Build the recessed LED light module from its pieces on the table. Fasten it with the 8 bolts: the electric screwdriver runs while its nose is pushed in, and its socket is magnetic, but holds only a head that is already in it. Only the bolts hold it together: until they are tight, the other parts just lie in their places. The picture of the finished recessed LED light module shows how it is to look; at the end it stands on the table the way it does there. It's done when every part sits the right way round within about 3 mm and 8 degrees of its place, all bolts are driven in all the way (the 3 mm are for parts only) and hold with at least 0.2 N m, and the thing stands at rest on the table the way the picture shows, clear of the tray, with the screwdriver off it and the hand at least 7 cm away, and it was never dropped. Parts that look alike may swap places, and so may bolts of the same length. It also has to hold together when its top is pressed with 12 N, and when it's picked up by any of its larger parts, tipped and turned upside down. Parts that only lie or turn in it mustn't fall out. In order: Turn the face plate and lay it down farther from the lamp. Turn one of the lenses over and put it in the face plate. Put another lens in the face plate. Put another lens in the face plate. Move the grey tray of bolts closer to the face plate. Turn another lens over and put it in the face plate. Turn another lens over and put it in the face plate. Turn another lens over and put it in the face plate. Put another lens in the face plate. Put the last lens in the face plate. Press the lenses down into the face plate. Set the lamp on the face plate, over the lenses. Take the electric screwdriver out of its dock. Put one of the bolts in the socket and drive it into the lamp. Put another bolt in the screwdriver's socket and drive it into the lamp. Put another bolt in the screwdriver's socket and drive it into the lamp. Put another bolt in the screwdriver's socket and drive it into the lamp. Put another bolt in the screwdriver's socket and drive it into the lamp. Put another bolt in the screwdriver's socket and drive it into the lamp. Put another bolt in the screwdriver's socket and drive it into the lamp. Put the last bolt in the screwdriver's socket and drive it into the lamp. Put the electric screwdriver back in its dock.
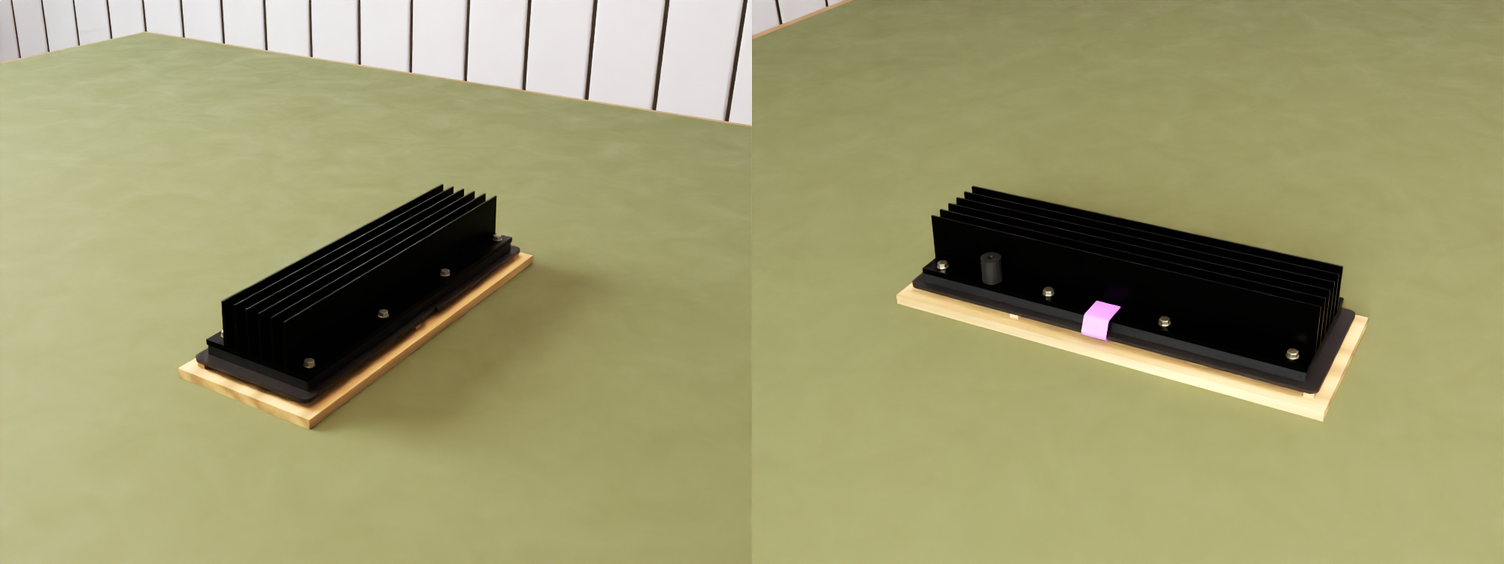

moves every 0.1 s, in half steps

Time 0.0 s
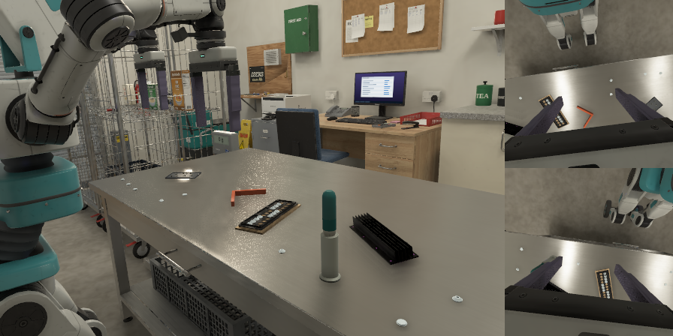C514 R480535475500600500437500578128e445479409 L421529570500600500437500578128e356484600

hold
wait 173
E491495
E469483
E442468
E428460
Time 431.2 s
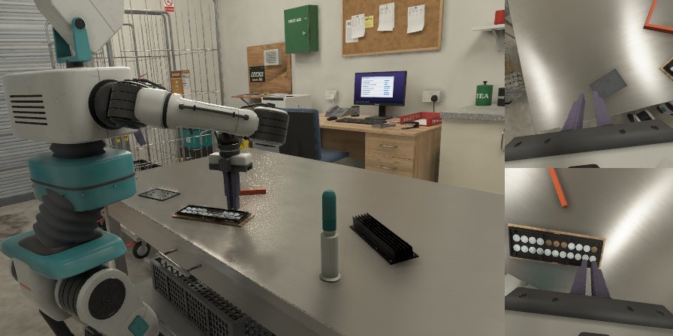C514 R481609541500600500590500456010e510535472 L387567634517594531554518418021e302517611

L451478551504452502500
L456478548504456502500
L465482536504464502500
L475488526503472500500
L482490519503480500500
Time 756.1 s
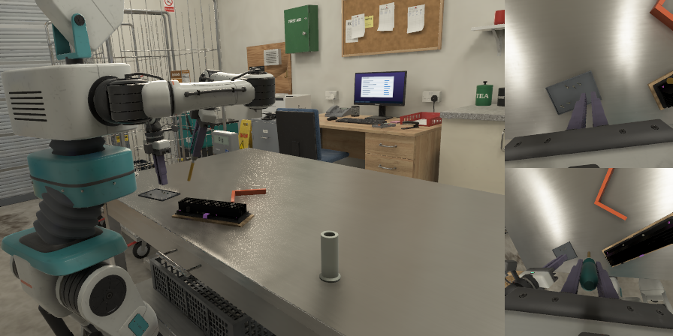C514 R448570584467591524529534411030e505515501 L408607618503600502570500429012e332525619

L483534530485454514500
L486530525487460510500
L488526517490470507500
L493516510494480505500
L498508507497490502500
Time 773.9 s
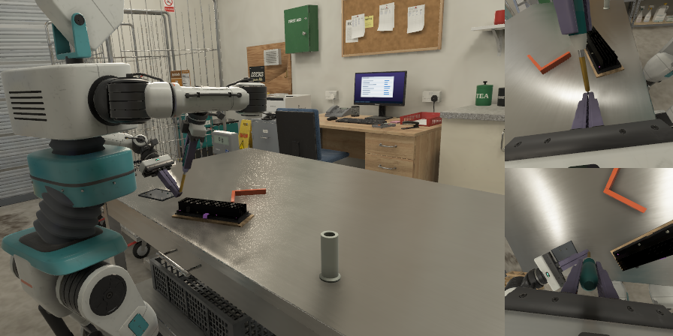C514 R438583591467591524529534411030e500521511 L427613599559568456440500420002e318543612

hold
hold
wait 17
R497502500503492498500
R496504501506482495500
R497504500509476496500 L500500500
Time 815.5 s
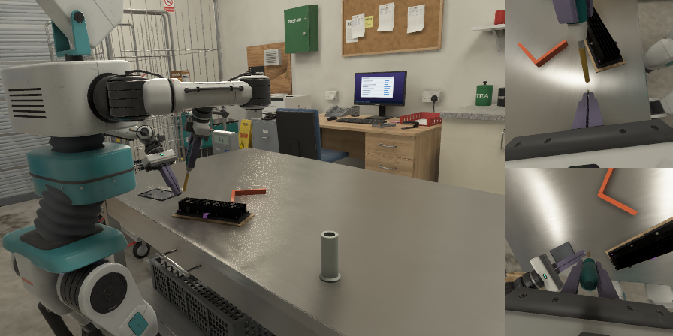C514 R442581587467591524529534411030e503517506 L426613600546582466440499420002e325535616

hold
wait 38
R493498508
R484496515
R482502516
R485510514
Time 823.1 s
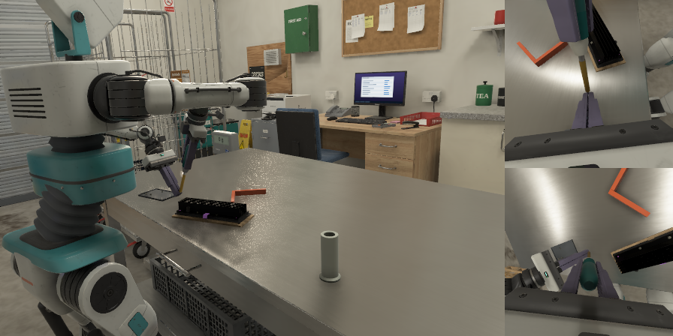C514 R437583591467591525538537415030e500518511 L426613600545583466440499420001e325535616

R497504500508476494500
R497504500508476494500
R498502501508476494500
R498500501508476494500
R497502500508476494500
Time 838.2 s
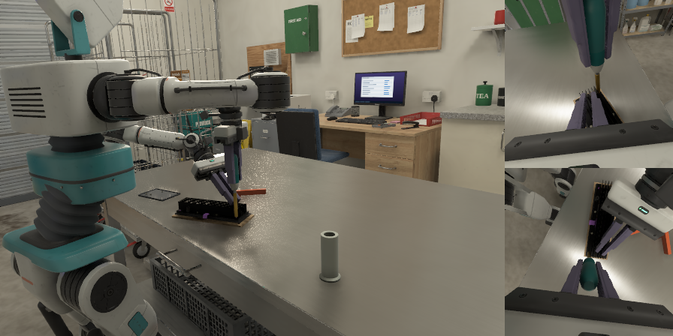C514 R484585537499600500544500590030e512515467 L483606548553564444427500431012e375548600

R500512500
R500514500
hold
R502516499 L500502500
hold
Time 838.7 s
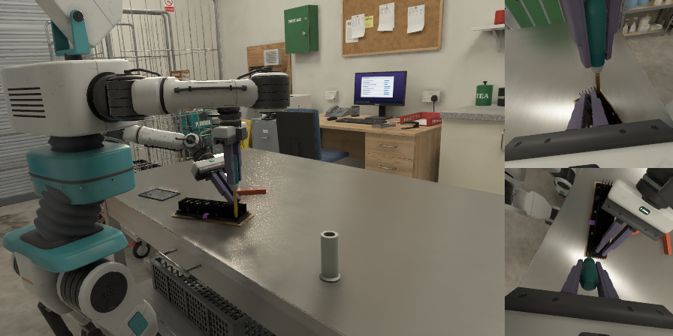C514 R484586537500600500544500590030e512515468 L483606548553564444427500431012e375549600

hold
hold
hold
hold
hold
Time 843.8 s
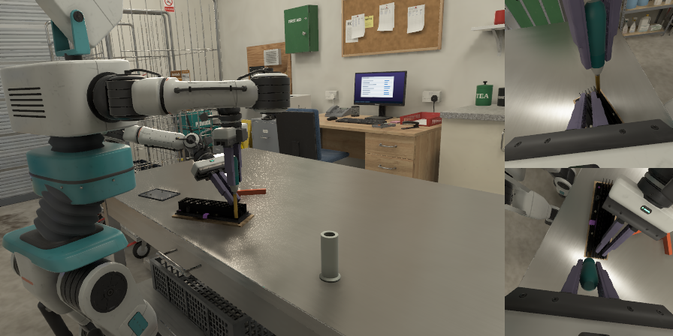C514 R484587537499600500544500590030e512516467 L483606548553564444427500431012e375548600

R502500499
R503492500
R503484500
R500466500
R498448497
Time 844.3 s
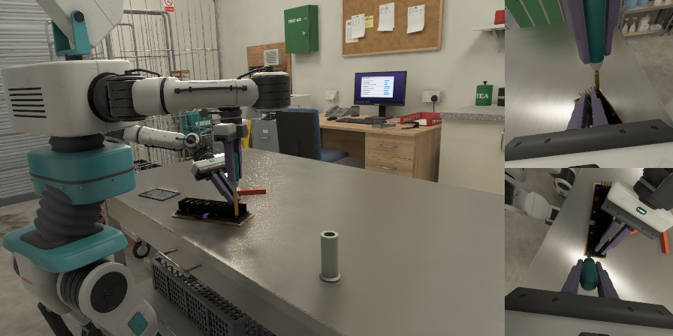C514 R484582537500600501544500590030e512514467 L483606548553564444427500431012e375548600

R494454499499506498500
R492474509497514500500
R491490514496516501500 L500496500
R491494514496518501500 L500486500
R491492514497520500500 L490478507502494503500
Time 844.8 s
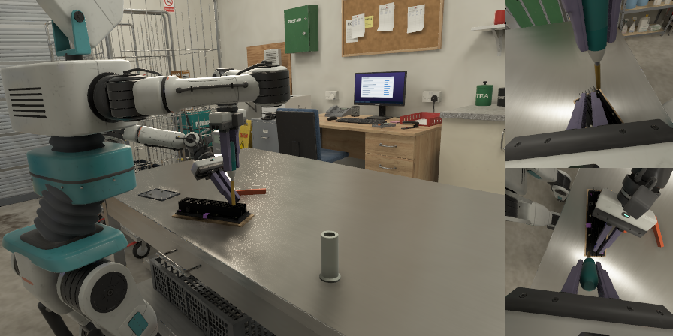C514 R482575539500600498555502584030e512512472 L483604548552564444427500431012e375548600

R491490514497518500500 L474474519506486505500
R486490525496530501500e497488537 L459480533509476508500
R477490542492550503500 L447490542511468514500
R469494553490562503500 L437498546510464517500
R470496557490564503500 L433504550510462520500
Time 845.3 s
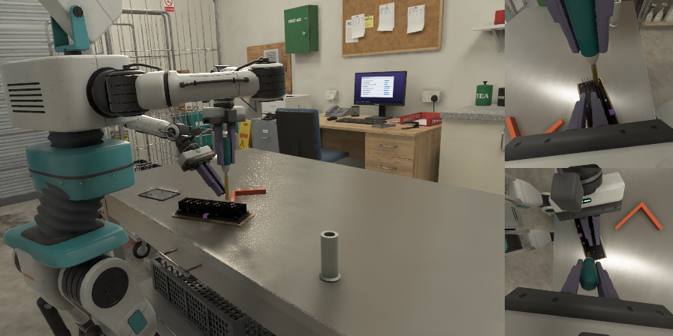C514 R478573547497600493578507562030e510510486 L473600556556573461443500418012e366533611

R471492559491564504500e482492563 L434502552510460520500
R469492555493562508500 L437504549508460521500
R469494553495562506500 L437504549505460521500e476484518
R473496550493562508500e485500534 L434504549505460521500
R473494547494562509500 L433500550505460524500
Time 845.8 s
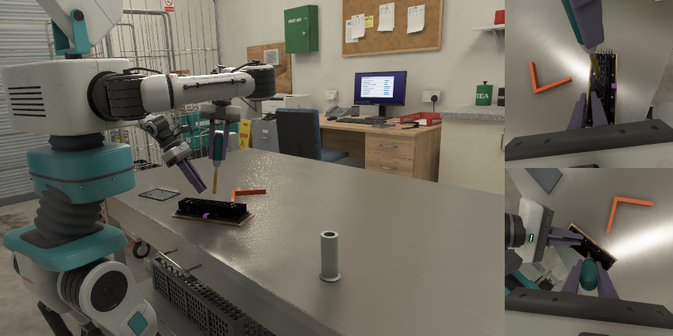C514 R469572562485598489599516505030e505510501 L454601570551585489478500402012e356528616

R472492546497562510500 L435496550502460523500e482476509
R471498541498562511500 L435498550499460523500
R471500539500562510500 L434502549498462524500
R469498535500560510500 L434502549498462524500
R467494532501560512500 L435500550495460524500
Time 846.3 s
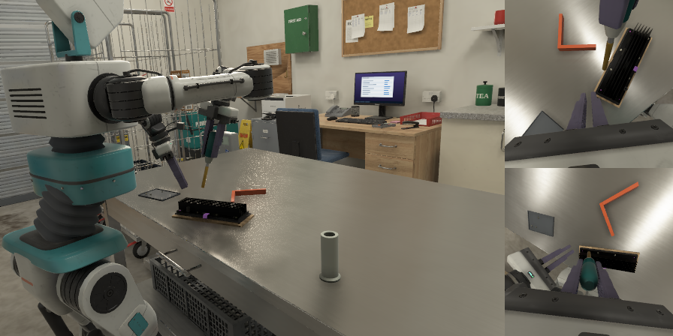C514 R460571575470596501579525443030e504510503 L434601585531595506519500402012e349523618

R463496530503560510500 L437502549494460522500
R461498529503558510500 L440502550494462522500e476484505
R462498523503550510500 L439502548491462522500
R470496517503542508500 L437502549490460520500
R480496513504530505500 L437502549487460520500
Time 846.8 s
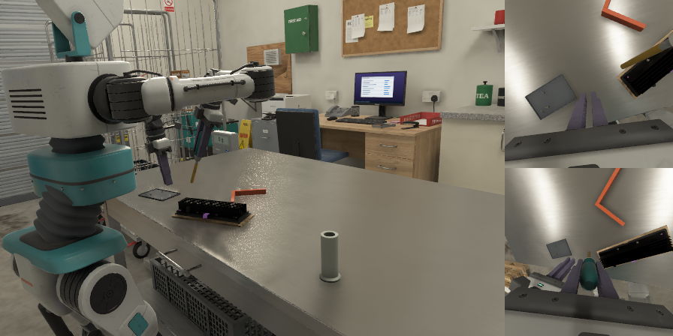C514 R451571582467592518542532415030e505511501 L418601598511599507552500414012e341521619

R484496509502520503500 L437504549486460518500
R491498504501512502500 L439508548485460516500
L441512549485460516500
L446518548482458516500
R501498502 L449524545481458514500
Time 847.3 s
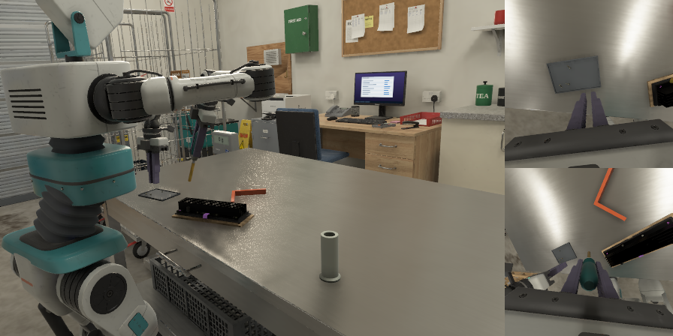C514 R448571583468592524529534411030e505511501 L401603611494600493581500441012e331522619

L451528544481460512500e478508497
L452532543482460509500
L460532537482464506500
L470530527486472505500
L480522520491480504500
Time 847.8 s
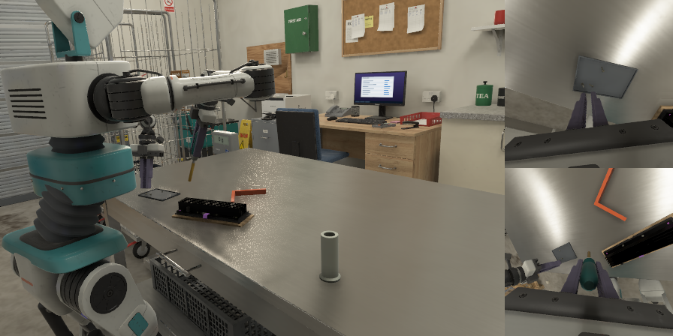C514 R448571584468592524529534411030e505511501 L388612623493595470597500477012e326526618

L487512512494488502500
L493506508497494500500
hold
L498500501500498500500
hold
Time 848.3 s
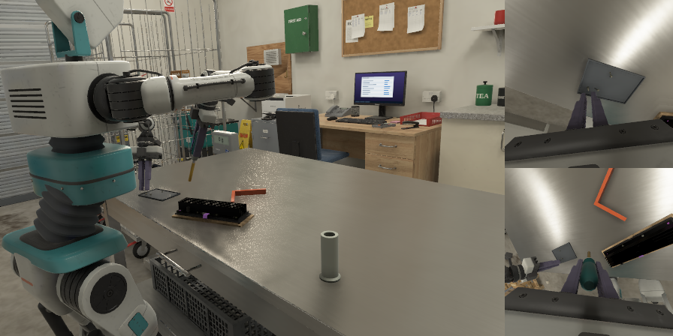C514 R448571584468592524529534411030e505511501 L386614625494594466599500483012e326527618

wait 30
L500500500500500500497
L500502500500500500506
L500504497
L500506497500498500500
L502508499500496500500
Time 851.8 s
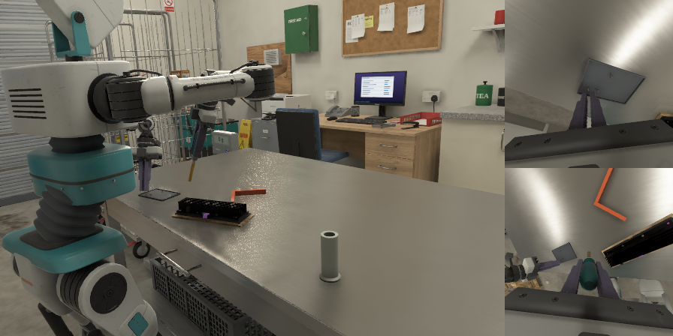C514 R448571584468592524529534411030e505511501 L386615625494594466599500484008e326527618

L500508500
L500508497500498500500
L500508497500496500500
L499508498
hold
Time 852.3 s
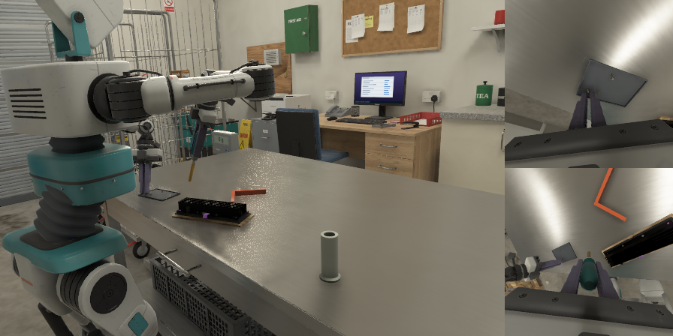C514 R448571584468592524529534411030e505511501 L387617624495594466599500487008e326528617

L500504500
L500504500
hold
L500502500
L500504500
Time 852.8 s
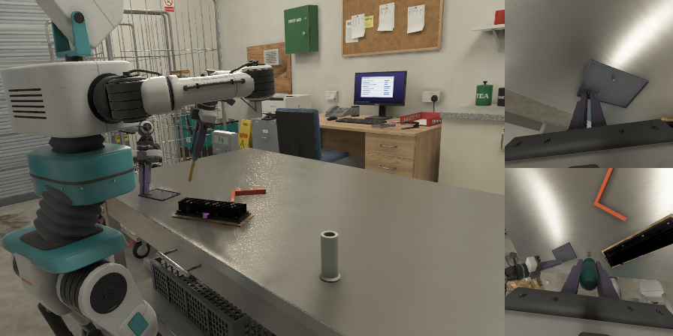C514 R448571584468592524529534411030e505511501 L386618624495594466599500487008e326529617

L500504500
L500504500
L500504500
hold
R500500500 L499506498
L500500500
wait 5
L500500500500500500492
hold
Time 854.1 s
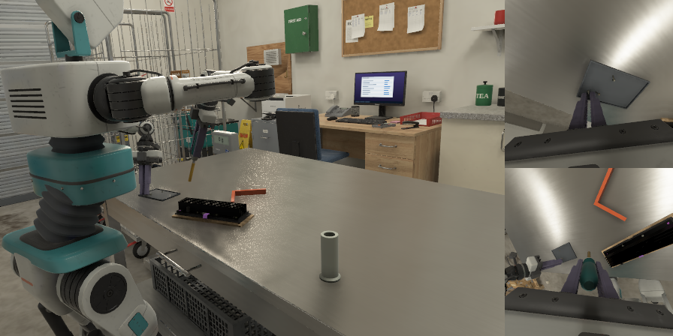C514 R448571584468592524529534411030e505511501 L386619624495594466599500487008e326529617

R500498500
hold
hold
hold
R500498500
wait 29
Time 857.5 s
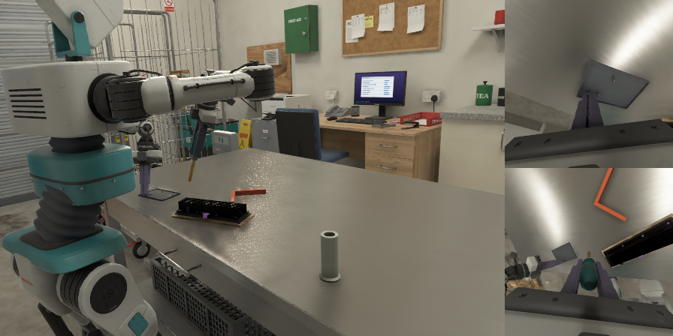C514 R448571584468592524529534411030e505511501 L386619624495594466599500487002e326529617

L499492498
L500484497503502500500
L503476498504510499500
L504472495509520498500
L508464491515534496500
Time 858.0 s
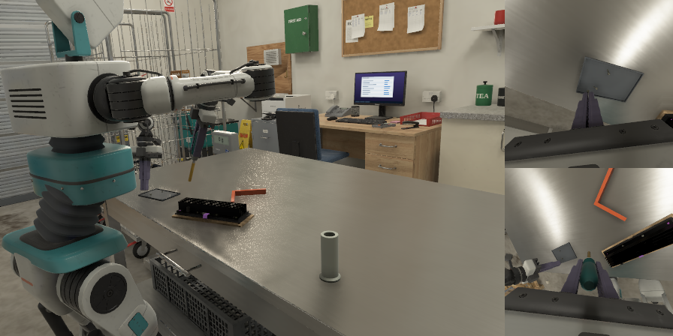C514 R448571584468592524529534411030e505511501 L387613623493596472597500476002e325526618

L512462486520546493500
L518464484523556491500
L524470482523560488500
L533478478522560483500
L538488474520560480500
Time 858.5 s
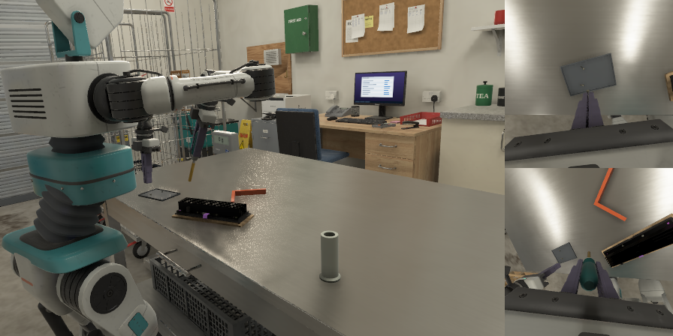C514 R448571584468592524529534411030e505511501 L394605618497600498570501428002e323521618

L543496471516560478500
L549500469513558478500e494498499
L552502469511558474500
L552502469508558474500
L552504469505556474500
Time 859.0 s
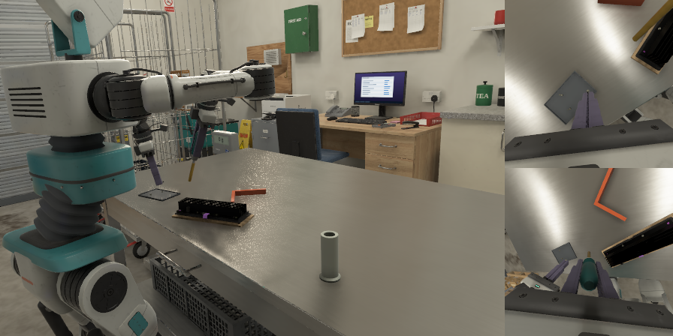C514 R448571584468592524529534411030e505510501 L408605610521598505520500402002e321522617

L553504471503558473500
L553508471499560471500
R500500500 L550514473496558471500
R495508504 L547520475494558472500
R489520508 L543524478493556473500
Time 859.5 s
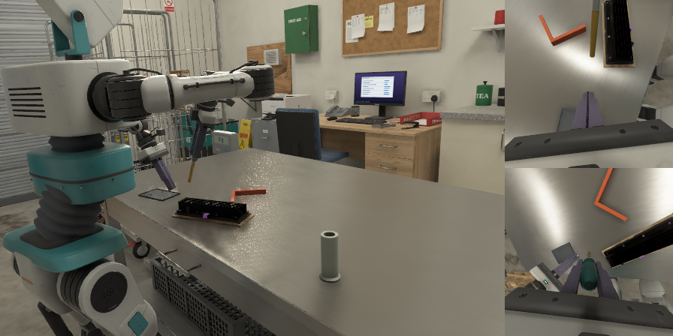C514 R448572584468592524529534411030e505511501 L421608603542590486469499405002e320527616

R479534515 L532524483492546479500
R472542516 L523522488492536483500e520522500
R475534513 L516514491494526489500
R484520509 L509506496497516492500
L503504498
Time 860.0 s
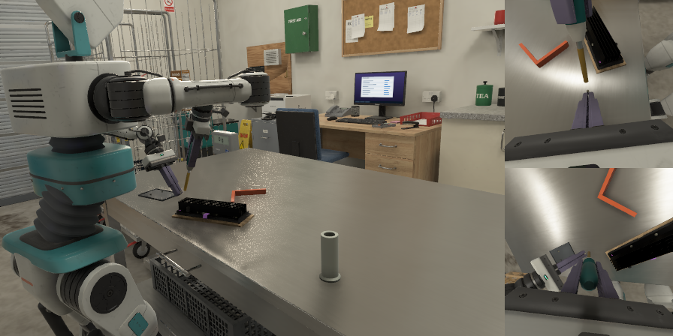C514 R442581588468592524529534411030e502515507 L427613600546582466441500419002e325533616

hold
R500498500
hold
L500500500500502500500
hold
hold
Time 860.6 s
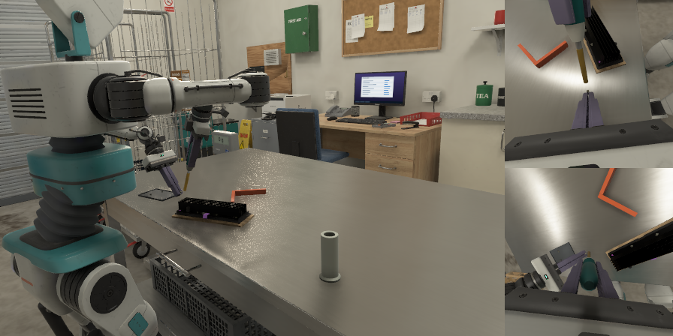C514 R442581588468592524529534411030e502515507 L427613599546582465440500420002e325533616

hold
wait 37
R494498505
R484498509
R481504512
R486510511
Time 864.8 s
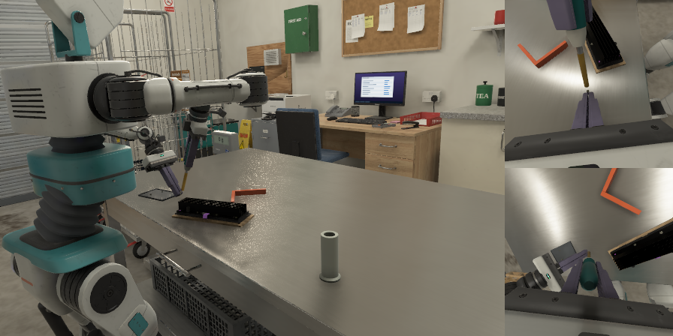C514 R439581590468592524529534411030e501515510 L427613599546582465440500420002e325533616

R492512506501500502500
R500508503 L500498500
R501504502
R500502503
R497500502
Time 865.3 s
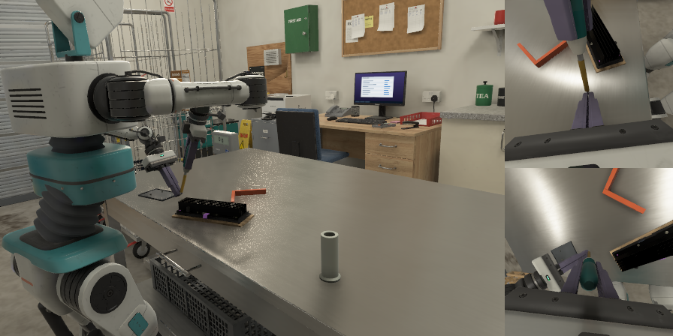C514 R438583591467591524529534411030e500517510 L427614600546582466440500420002e325533616

R496500501
hold
R498502497
hold
hold
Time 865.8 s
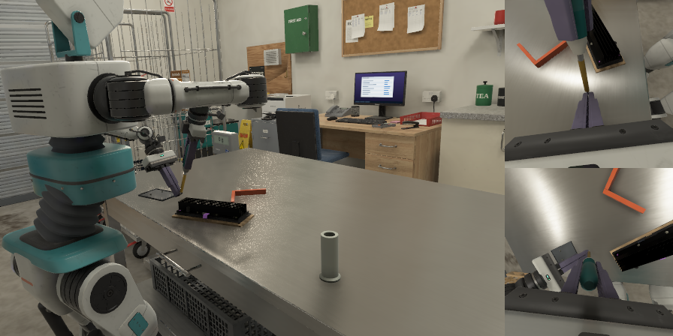C514 R438583590468591525529535411030e500516510 L427613599546582466440500420002e325533616

R500502500
R498502501
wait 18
R497500500
hold
hold
R499504498
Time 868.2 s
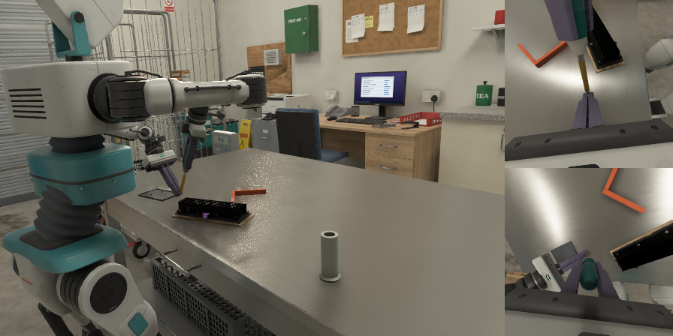C514 R438583590468591525529534411030e500516511 L427613599546582466440500420002e325533616

R498504501
R497504502
hold
R496502501
hold
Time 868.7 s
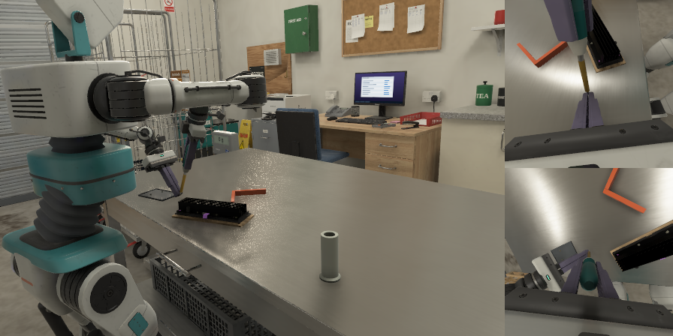C514 R438583591468591524529534411030e500516511 L427614600546582466440500420002e325533616

R496502498
hold
R500504500
R500502500
R498502501
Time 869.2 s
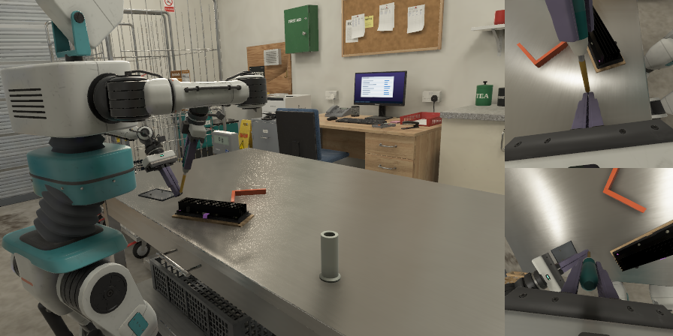C514 R438583590467591525529535411030e500517511 L427613600546582466440500420002e325533616

hold
hold
hold
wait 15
R498504501502492499500
R498506501506482495500
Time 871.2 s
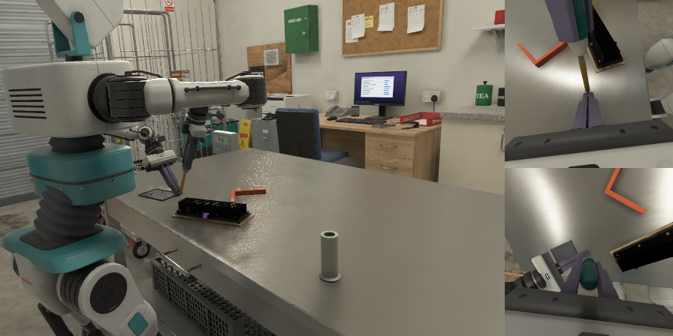C514 R438583591467591524533535412030e500517511 L427614600546582466440500420001e325533616

R500506500508478494500
R500504500508476494500
R500504500508476494500
R498504501508478494500
R498502501510478493500
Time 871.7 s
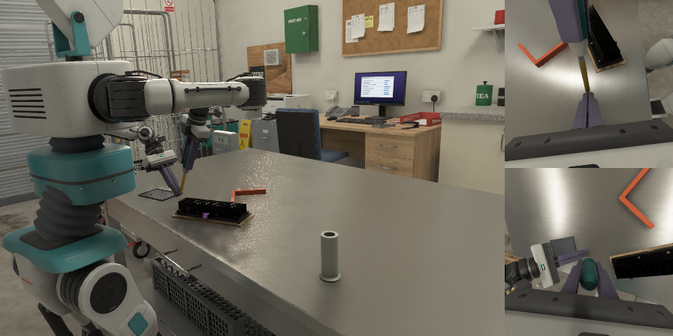C514 R438583591467591524551539423030e500517511 L427614600546582466440500420001e325533616

R500502500510476493500
R500502500508476494500
R498504501508476494500
R498504501510476493500
R500502500510476493500
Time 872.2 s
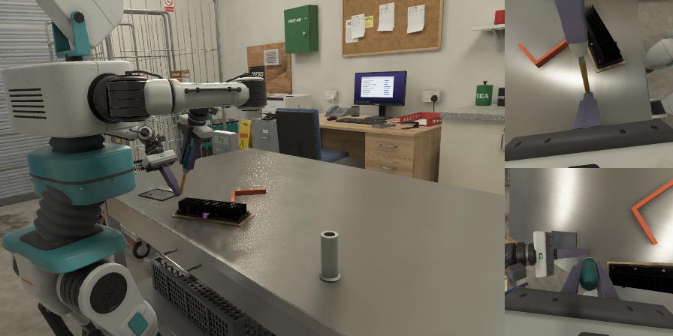C514 R438584590467591524571541442030e500518511 L427613600546582466440500420000e325533616

R500502500508478494500
R498502501510476493500
R497500502509476496500 L499500498500500500500
R498500501509478496500
R498500501509478496500
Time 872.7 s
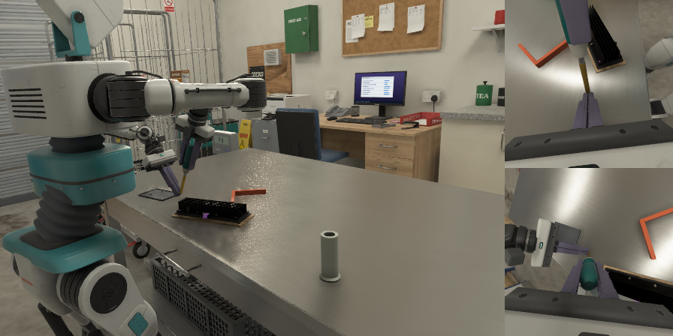C514 R438584590468592524584539462030e500518511 L427613599546582466440500420001e325533616

R498500501511476494500
R498500501511476494500
R500500503509478496500
R500500503509478496500
R498498504511476494500
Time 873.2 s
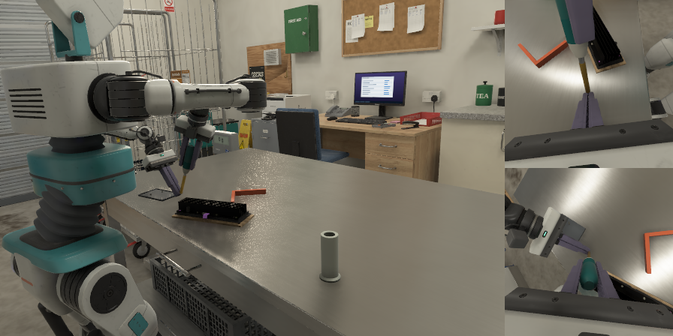C514 R438584590468592524592536485030e500519511 L427613600546582466440500420002e325533616

R498498504511476494500
R498498504509478496500
R498500501509478496500
R498500501511476494500
R498500501511476494500e502496499
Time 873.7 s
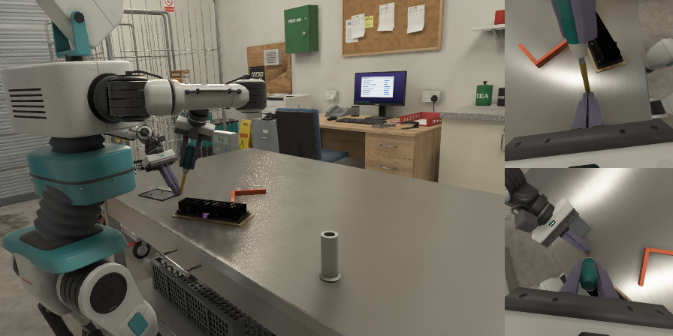C514 R438584590468592524595531509030e500519511 L427613599546582466440500420002e325533616

R500498503509478496500
R498498504504494499500 L500498500
R498496504499512506500
R497498502498514507500
hold
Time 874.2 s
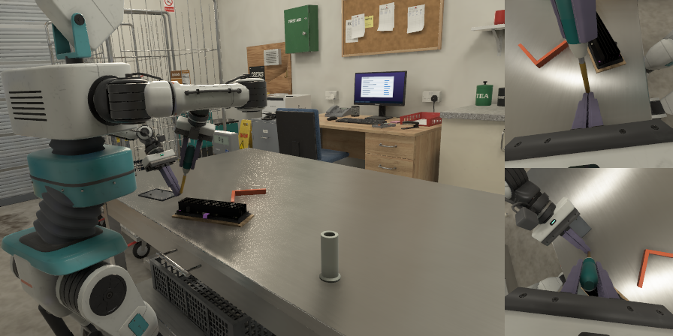C514 R438584590468592524595531509030e500519511 L427613600546582466440500420001e325534616

R497498502501502502500
hold
hold
hold
hold
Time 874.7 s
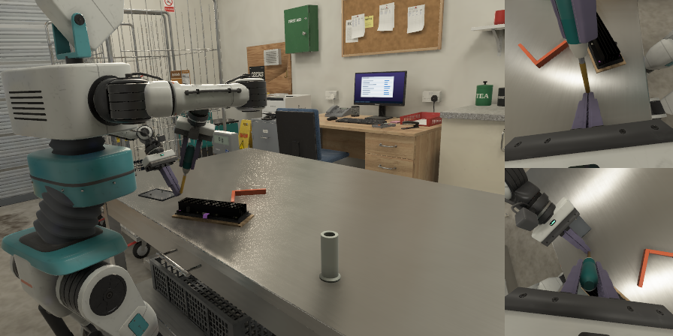C514 R438584590468592524595531509030e500518511 L427613600546582466440500420001e325534616

hold
hold
hold
hold
hold
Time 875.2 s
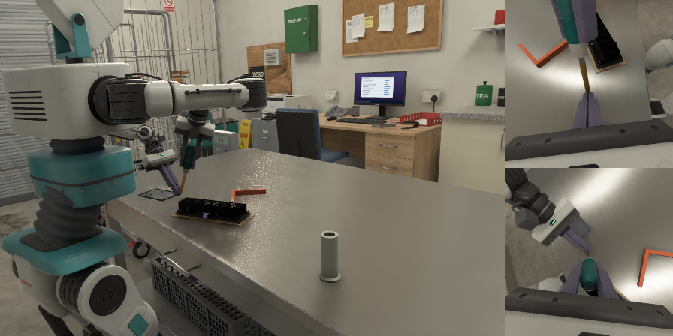C514 R438584590468592524595531509030e500518511 L427613600546582466440500420001e325534616

hold
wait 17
L500500497500500500514
L500500497500500500510
hold
hold
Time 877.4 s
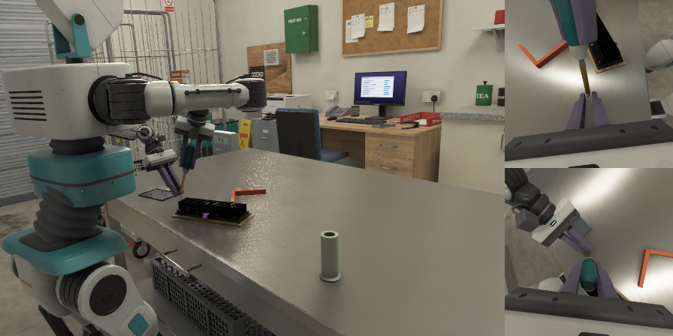C514 R438584591467591524595531509030e500519511 L427613599546582466440500420016e325534616

L496504501
L488504507
L482500509499500498500
R504496499499494498500 L489478498494504492500
R508492497496486495500 L502456479488508484500
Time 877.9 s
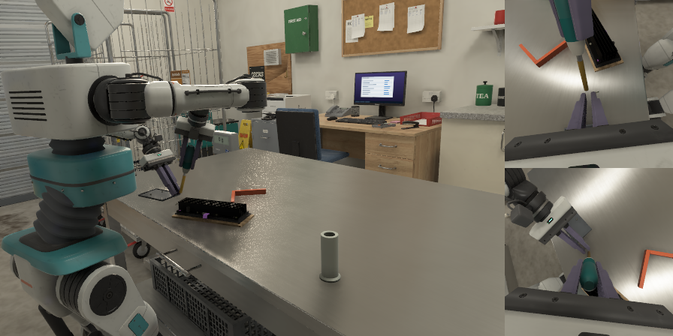C514 R438584591467592523594531510030e500519511 L425611600548580464439500421012e322534616

R510486493496472491500 L514452455483510480500
R513482490495460486500 L524460435482510479500
R514478485493450480500 L530474423482510479500
R512476479493442478500 L532486419482510479500
R510476473495440476500 L532492419481510482500
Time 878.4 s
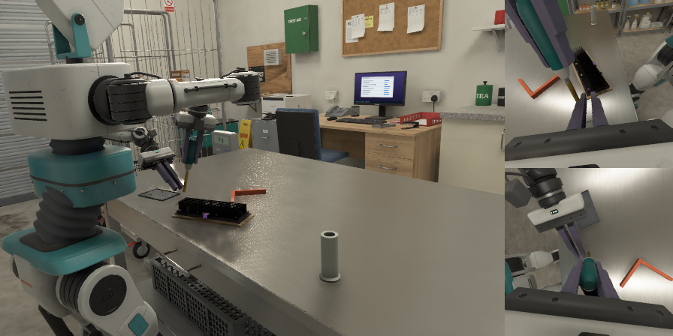C514 R442579587476597506586519546030e495513518 L431602582558562447432500427012e320540614

R508476467498440477500 L532494422482508483500
R507480465501442477500 L526496434486506485500
R502482466502448479500 L519496448489506488500
R502486469502458483500 L514498465492504493500
R503490473503468488500 L508500481495502496500
